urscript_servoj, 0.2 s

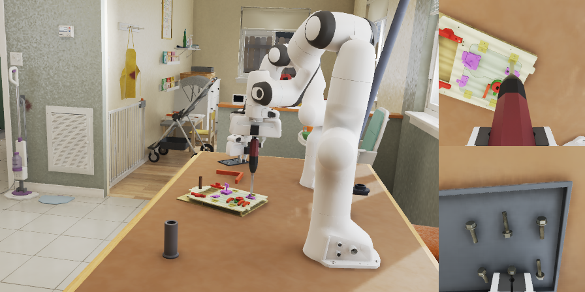R joints -39 27 1 141 -2 13 -169, 431 -642 15, -1 1 -100, -73 -69 0, 2. L joints 8 -6 48 138 6 46 -38, 328 -40 238, 0 0 -100, -100 0 0, 34. Camera 208 1623 590, 15 -96 -22, -99 -16 4
servoj([-0.6793, 0.4658, 0.0224, 2.4541, -0.0293, 0.2316, -2.9563]) # right
rq_move(250) # right
servoj([0.1467, -0.0962, 0.8333, 2.4111, 0.0962, 0.7965, -0.6598]) # left
rq_move(146) # left

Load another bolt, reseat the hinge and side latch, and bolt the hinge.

servoj([-0.6799, 0.4672, 0.0229, 2.4530, -0.0291, 0.2329, -2.9566]) # right
rq_move(255) # right
servoj([0.1466, -0.0995, 0.8318, 2.4088, 0.0996, 0.8007, -0.6628]) # left
rq_move(255) # left
